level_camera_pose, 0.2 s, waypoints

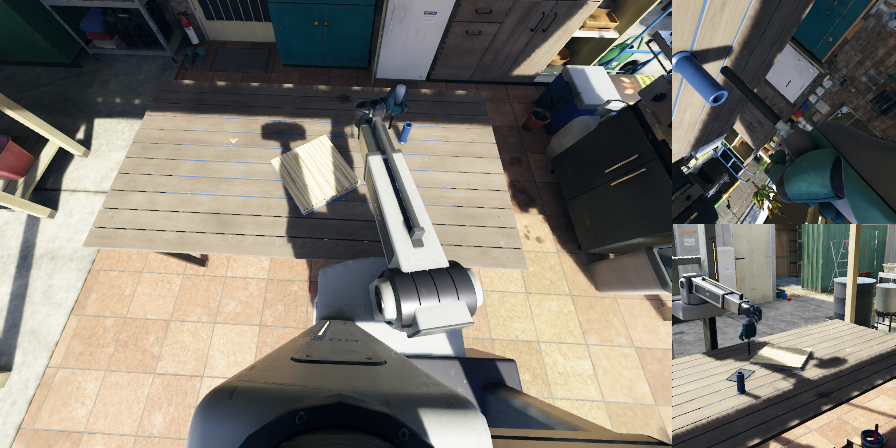R 287 616 725, 100 7 6, -7 20 98, 0, tips 35 65 102, 18 32 74, 5 29 74, -8 26 68, -20 28 68. Base. Camera 884, 0 93 36, 100 0 0
R572654431600507506493520598000t500500500i500500500m500500500r500500500l500500500 B500500500

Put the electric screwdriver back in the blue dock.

R578655440599507512487519597000t499501500i501500500r500503486l502501479
